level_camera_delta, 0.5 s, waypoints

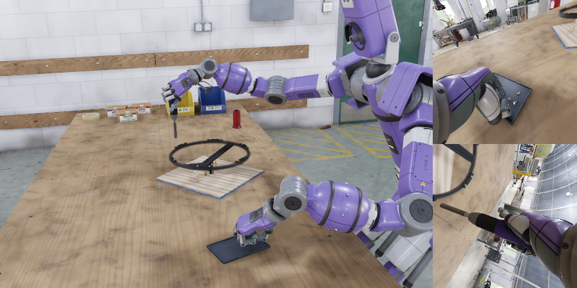R -232 353 1607, -90 40 20, -19 6 -98, 0, tips 65 95 79, 21 38 84, 5 29 68, -11 25 53. L 76 632 1015, 5 95 32, 100 -2 -9, 1, tips 18 -35 107, 19 -59 108, 7 -43 74, -10 -40 66. Base. Camera 646, -1 32 95, 100 4 0

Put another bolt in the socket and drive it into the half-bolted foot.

R501499500500500499500t499500501i500500494m501503493r501503497 L496514505512508500501t500500500i500500500m500500500r500500500
